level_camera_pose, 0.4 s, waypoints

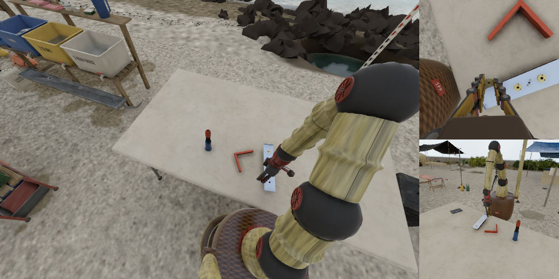R 298 871 293, -11 99 -6, 54 11 84, 21. Base. Camera 961, 0 85 53, 100 0 0
R574718323489599494554511584021 B500500500

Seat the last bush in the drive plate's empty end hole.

R583717321488599493575514565018 B500499500
